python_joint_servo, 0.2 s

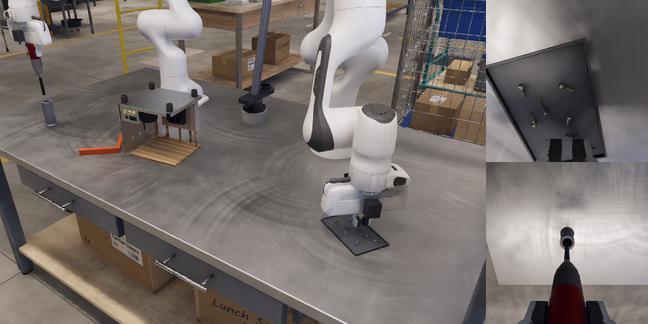R joints 26 -9 -56 133 -10 53 -23, 486 -612 1039, 0 0 -100, 0 100 0, 34. L joints -18 22 -12 144 16 15 -1, 439 610 800, 0 1 -100, -69 72 1, 9. Camera 1266 853 1408, -71 -51 -48, -58 81 0
right.servo_j([0.457, -0.164, -0.975, 2.319, -0.168, 0.924, -0.408])
right.gripper.move(0.034)
left.servo_j([-0.319, 0.380, -0.207, 2.515, 0.277, 0.266, -0.013])
left.gripper.move(0.009)

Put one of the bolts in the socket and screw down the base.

right.servo_j([0.457, -0.165, -0.975, 2.317, -0.168, 0.927, -0.408])
right.gripper.move(0.000)
left.servo_j([-0.340, 0.413, -0.185, 2.505, 0.294, 0.242, -0.030])
left.gripper.move(0.014)
